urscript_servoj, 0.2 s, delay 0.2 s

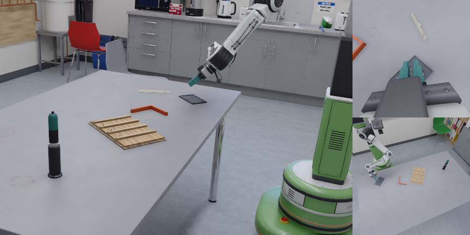R joints -60 47 123 122 9 -92 -86, 705 -73 90, 69 20 -69, 23 -97 -5, 14. Torso joints 539. Base. Camera 59 2062 682, 30 -89 -34, -94 -34 7
servoj([-1.0494, 0.8166, 2.1489, 2.1368, 0.1533, -1.6082, -1.4929])
rq_move(217)
set_torso([0.539])
set_base([0.000, 0.000, 0.0000])

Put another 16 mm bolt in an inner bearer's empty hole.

servoj([-0.9857, 0.6962, 2.2303, 2.0052, 0.3745, -1.6072, -1.6385])
